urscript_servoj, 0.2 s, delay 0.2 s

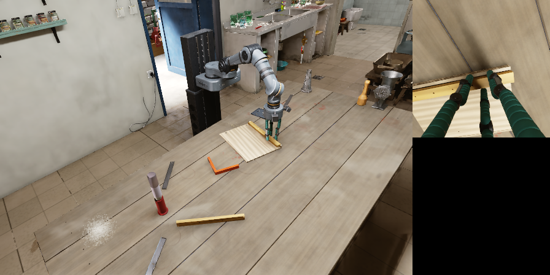R joints 9 7 56 77 -14 56 46, 648 -145 804, 0 1 -100, 97 23 0, 37. Torso joints 721. Base. Camera 1298 -1133 1657, -64 50 -58, 67 73 -10
servoj([0.1526, 0.1227, 0.9688, 1.3471, -0.2510, 0.9720, 0.7983])
rq_move(181)
set_torso([0.721])
set_base([0.000, 0.000, 0.0000])

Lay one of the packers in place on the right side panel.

servoj([0.1513, 0.1250, 0.9833, 1.3479, -0.2447, 0.9524, 0.8030])
rq_move(199)
